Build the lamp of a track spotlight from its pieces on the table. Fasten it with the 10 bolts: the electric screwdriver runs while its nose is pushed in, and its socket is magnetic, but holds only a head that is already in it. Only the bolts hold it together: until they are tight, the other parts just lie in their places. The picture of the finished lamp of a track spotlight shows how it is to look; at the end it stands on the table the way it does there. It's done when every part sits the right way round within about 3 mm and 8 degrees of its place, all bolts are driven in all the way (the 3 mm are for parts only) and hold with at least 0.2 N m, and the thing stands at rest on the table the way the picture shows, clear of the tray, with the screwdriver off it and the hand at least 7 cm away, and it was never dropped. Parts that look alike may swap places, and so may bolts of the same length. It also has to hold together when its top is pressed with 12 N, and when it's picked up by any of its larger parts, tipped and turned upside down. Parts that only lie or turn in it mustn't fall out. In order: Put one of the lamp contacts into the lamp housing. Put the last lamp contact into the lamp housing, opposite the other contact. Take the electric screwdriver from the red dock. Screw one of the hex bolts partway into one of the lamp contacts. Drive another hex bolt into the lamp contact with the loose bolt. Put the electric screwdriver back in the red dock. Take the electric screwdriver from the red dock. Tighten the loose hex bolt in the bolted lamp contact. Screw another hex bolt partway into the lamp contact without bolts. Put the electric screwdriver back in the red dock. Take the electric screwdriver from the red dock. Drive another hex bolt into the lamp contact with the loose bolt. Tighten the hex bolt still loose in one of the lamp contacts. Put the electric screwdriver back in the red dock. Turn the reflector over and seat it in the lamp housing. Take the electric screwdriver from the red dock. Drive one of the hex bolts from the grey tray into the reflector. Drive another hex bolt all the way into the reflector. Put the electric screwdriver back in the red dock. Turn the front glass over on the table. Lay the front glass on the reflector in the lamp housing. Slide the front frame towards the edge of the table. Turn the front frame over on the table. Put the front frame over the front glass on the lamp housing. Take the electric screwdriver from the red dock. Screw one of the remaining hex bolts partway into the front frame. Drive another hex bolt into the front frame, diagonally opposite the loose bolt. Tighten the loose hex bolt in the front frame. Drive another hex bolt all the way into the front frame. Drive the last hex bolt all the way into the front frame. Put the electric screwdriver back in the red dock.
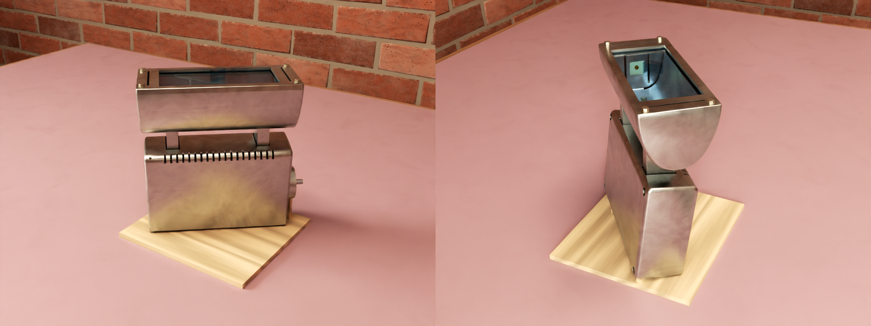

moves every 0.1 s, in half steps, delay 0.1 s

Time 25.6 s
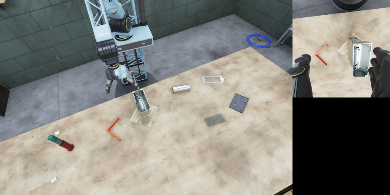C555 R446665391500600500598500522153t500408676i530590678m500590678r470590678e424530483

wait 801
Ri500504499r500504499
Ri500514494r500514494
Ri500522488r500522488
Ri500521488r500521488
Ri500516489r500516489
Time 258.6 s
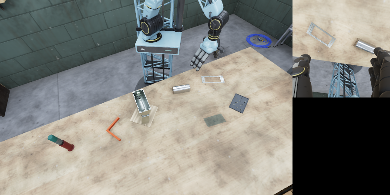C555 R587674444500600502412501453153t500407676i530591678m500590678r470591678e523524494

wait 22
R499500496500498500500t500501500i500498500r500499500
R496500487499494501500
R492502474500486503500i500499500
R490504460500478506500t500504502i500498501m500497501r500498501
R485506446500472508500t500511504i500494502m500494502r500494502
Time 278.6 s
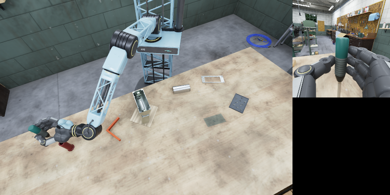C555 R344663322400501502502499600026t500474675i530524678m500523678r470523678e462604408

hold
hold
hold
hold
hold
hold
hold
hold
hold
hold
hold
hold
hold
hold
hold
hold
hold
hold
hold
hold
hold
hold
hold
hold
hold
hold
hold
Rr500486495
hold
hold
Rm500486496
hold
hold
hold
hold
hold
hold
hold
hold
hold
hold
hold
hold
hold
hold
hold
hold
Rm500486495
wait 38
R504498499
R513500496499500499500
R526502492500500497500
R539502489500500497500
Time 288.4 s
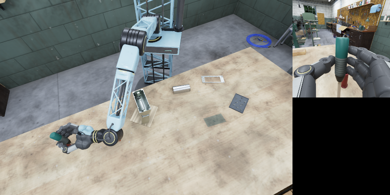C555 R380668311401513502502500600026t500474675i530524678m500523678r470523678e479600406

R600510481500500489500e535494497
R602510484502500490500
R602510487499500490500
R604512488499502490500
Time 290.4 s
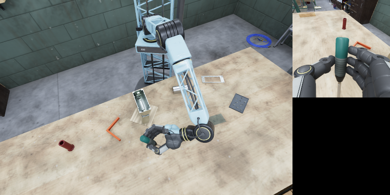C555 R492683312413550502503500600026t500474675i530524678m500523678r470523678e521596409

R597514530499500487500
R596514533499502487500
R596512539500502489500
R595514540502500487500
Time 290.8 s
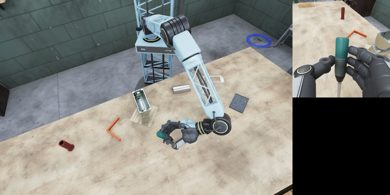C555 R513687319418557502503501600026t500474675i530524678m500523678r470523678e528594411

R591514541500500489500
R590512544499502487500
R592514546500502486500
R587514547500500486500
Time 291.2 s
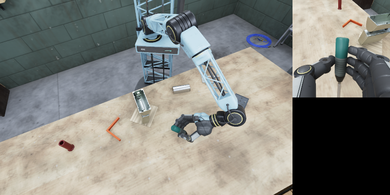C555 R534690328423564502503500600026t500474675i530524678m500523678r470523678e534591414

R587514550500500489500
R586514554500500489500
R586516557500502486500e517490512
R583516560500502486500
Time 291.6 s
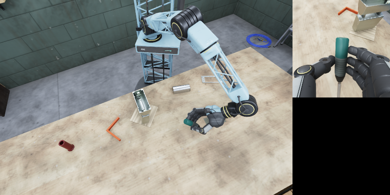C555 R553694339429570502503500600026t500474675i530524678m500523678r470523678e539589418

R581516561500500486500
R580516562499500487500
R577514565500500486500
R573516566502500487500
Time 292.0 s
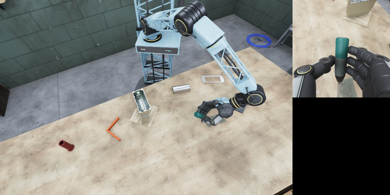C555 R571698353436577501503501600026t500474675i530524678m500523678r470523678e544585422

R571514570500502486500
R570514572500502486500
R568512573500500486500
R568516576500500486500
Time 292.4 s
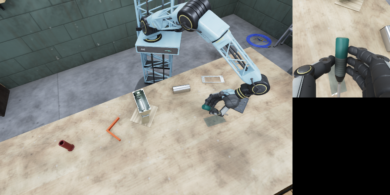C555 R586702368443582502503500600026t500474675i530524678m500523678r470523678e548582426

R565516579500502486500
R562514581500500486500
R559516581500500486500
R555520580500500486500
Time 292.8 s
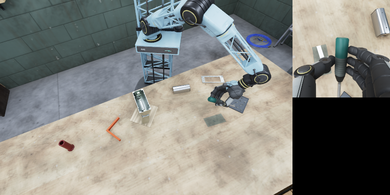C555 R601706385452588501503500600026t500474675i530524678m500523678r470523678e552578430

R550522571502500487500
R543522561500502489500
R534526548500502492500
R528526536502500493500
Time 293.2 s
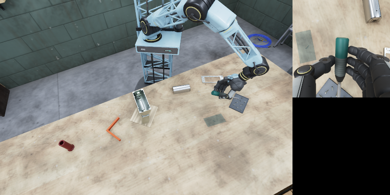C555 R611712400459591501504500600026t500474675i530524678m500523678r470523678e556578433

R520524522
R512522510500500497500m500486495
R507518504
R504512502
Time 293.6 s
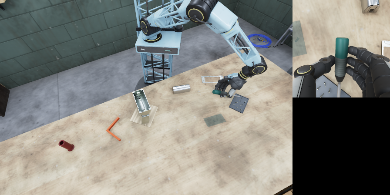C555 R615717404461592502504500600026t500474675i530524678m500523678r470523678e558581433

R503504500
R501500501
hold
hold
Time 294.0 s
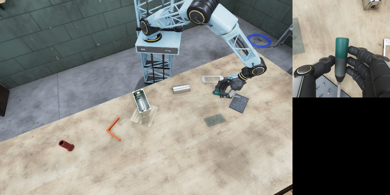C555 R616719404461592502504500600026t500474675i530524678m500523678r470523678e559581433

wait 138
R501500499
R504504496500498497500
R507510493500496497500
R510514493499494496500
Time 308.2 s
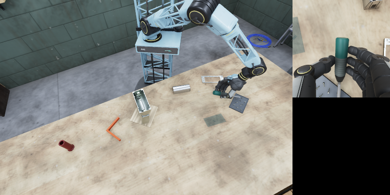C555 R617720404462593501503500600026t500474675i530524678m500523678r470523678e559582432

R513516493499494496500
R513512496500496497500
R513506499
R516500499
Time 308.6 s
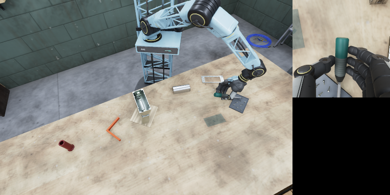C555 R619723403464593500499500600026t500474675i530524678m500523678r470523678e560585431

R519498494499496499500
R520500484500488500500
R519498482500486500500
R516498493
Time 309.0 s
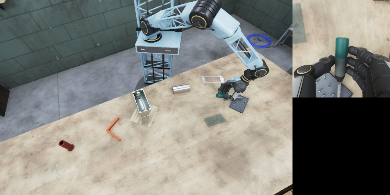C555 R624723400464593498494499600026t500474675i530524678m500523678r470522678e563588431

R512496508499506499500
R512496524500520500500
R510498531500526500500e506506500
R509498524500522500500
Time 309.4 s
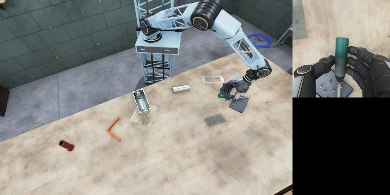C555 R627723403464593501502500600026t500474675i530524678m500523678r470522678e564589432

R504498513500512500500
hold
R499498501500502500500
R499498499
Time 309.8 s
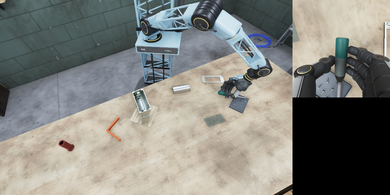C555 R628723406464593503509500600026t500474675i530524678m500523678r470522678e565589432

hold
hold
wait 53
R503496506500504500500
R505496517501514501500
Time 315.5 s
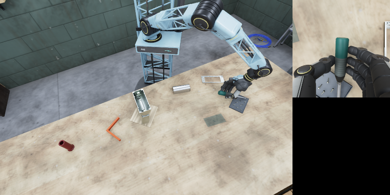C555 R627723406464593504510500599026t500474675i530524678m500523678r470522678e565589432

R509494527501522504500
R512494530501524504500
R513494526500522503500
R508496514501514501500
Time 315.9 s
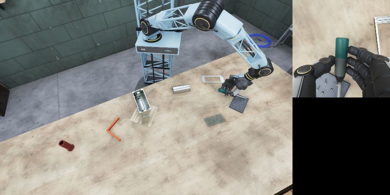C555 R630722411463592510526500597026t500474675i530524678m500523678r470522678e567590433

R507498507500508500500
R507498507500506500500
R508498512500508500500
R507498510500508500500
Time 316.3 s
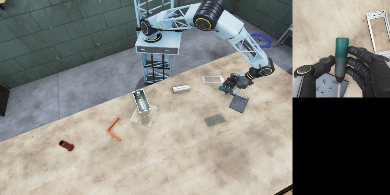C555 R631722414463592513532500595026t500474675i530524678m500523678r470522678e568591434

R505500506501506499500
R504500504
R504500502500502500500
hold
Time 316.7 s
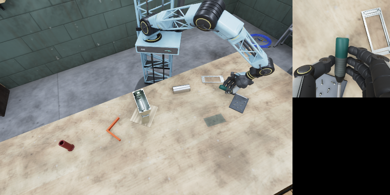C555 R632723415464592515536499593026t500474675i530524678m500523678r470522677e568591434

hold
Rr500487496
hold
hold
hold
hold
hold
hold
hold
hold
hold
hold
hold
hold
hold
hold
hold
hold
Rm500485495
hold
hold
hold
hold
hold
hold
hold
hold
hold
hold
hold
Rr500488496
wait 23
Ri500487496
hold
hold
hold
R501496499
R499494499
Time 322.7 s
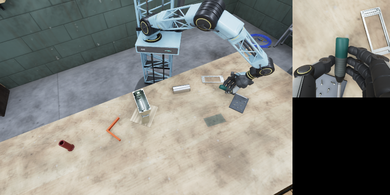C555 R632723415464592515537500593026t500474675i530524678m500523678r470522677e568591434

R494490500
R489488502
R480484502
R474482502500498500500
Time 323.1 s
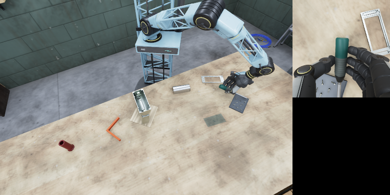C555 R631721415464592514536500593026t500474675i530523678m500523678r470522678e566588434

R470482503
R472484505
R476488503
R484492501
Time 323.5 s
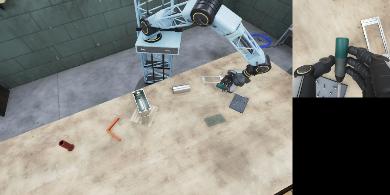C555 R625718416464592514536500593026t500474675i530523678m500523678r470522678e562583434

R491496503
hold
hold
hold
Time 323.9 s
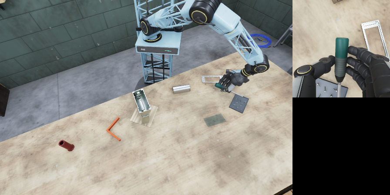C555 R623717416464592514536500593026t500474675i530523678m500523678r470522678e561582434

hold
hold
hold
hold
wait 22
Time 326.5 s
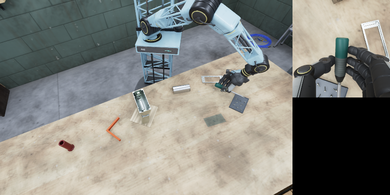C555 R623717416463592514536500593026t500474675i530523678m500523678r470522678e561582434

hold
hold
hold
hold
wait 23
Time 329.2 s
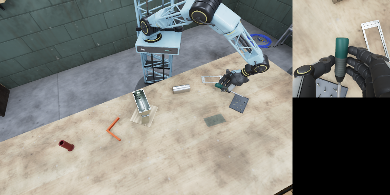C555 R623717416463592514536500593026t500474675i530523678m500523678r470522678e561582434

hold
hold
Rr500488497
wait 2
Rr500488496
hold
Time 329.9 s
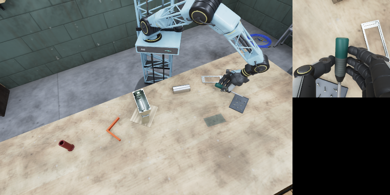C555 R623717416463592514536500593026t500474675i530523678m500523678r470523678e561582434

hold
hold
hold
hold
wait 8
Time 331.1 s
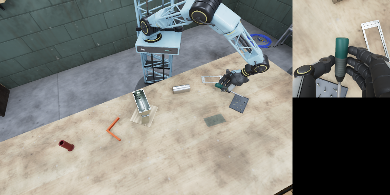C555 R623717416463592514536500593026t500474675i530523678m500523678r470523678e561582434

hold
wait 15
Rr500487496
hold
hold
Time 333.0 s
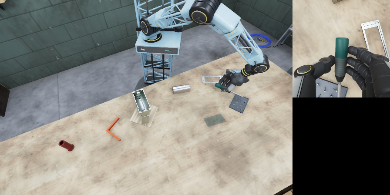C555 R623717416463592514536500593026t500474675i530523678m500523678r470522678e561582434

Rr500487495
hold
Rt500522492
hold
Rm500486495
hold
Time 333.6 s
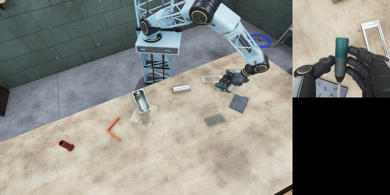C555 R623717416463592514536500593026t500474675i530523678m500523678r470522678e561582434

hold
hold
hold
hold
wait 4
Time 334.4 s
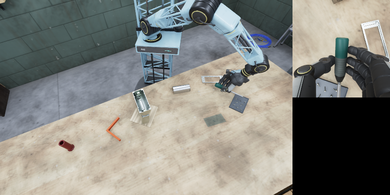C555 R623717416463592514536500593026t500474675i530523678m500523678r470522678e561582434

hold
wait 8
Rt500523491
hold
hold
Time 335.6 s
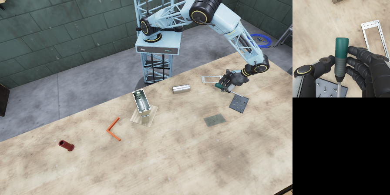C555 R623717416463592514536500593026t500474675i530523678m500523678r470522678e561582434

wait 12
R499496499
R493492493499498501500
R485484487498496504500
R478476479498494507500
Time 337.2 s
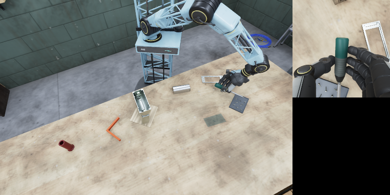C555 R621716415462591513534501594026t500474675i530523678m500523678r470522678e561582434

R470466471498492510500
R460460463498490513500
R449454457497490517500
R442450450496488520500
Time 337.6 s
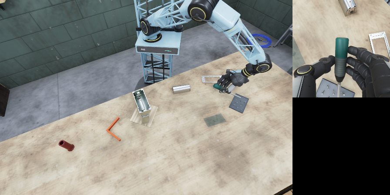C555 R613708407453588509527505596026t500474675i530523678m500523678r470522678e559578435

R437446447498486521500
R431444447496484523500
R430444448496484523500
R430446451496486523500
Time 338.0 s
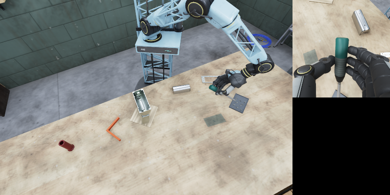C555 R598696395439580501515510598026t500474675i530523678m500523678r470522678e556574436

R428448452496486523500
R425448455495484524500
R422448458495484524500
R419448460496484523500
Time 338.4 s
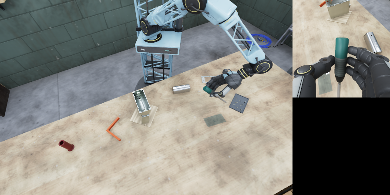C555 R582685385428568492502514599026t500474675i530523678m500523678r470522678e552569438

R418450462496484523500
R418450465495484524500
R415452467495484524500
R413454469496484523500
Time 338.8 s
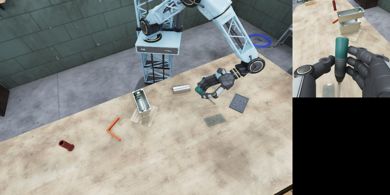C555 R564675377419555481488516598026t500474675i530523678m500523678r470522678e547562441

R413456471496484523500
R413456474495484524500
R412458476495484524500
R407458480496484523500
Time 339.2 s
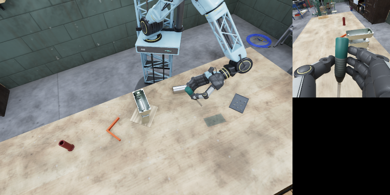C555 R545665371414541470474516595026t500474675i530523678m500523678r470522678e542555445

R406460484496484523500
R406460487495484524500
R407464488495484524500e468474513
R403464489496484523500
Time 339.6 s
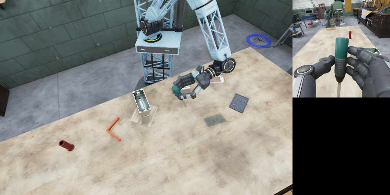C555 R525656367413525458460513591026t500474675i530523678m500523678r470522678e535549449

R400466492496484523500
R401464497495482524500
R404468499495482524500
R407472502496484523500
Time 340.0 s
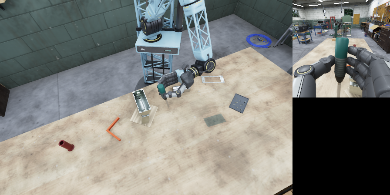C555 R503649365416508447447507585025t500474675i530523678m500523678r470522678e528544452

R414478504498486521500
R426484503498488518500
R440492504497492514500
R456498503498494510500
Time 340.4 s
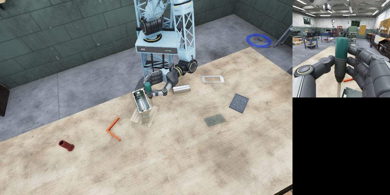C555 R487645366421496439439501579025t500474675i530523678m500523678r470522678e524542453

R470500500498496507500r500488496
R483502502498498504500
R493504501
hold
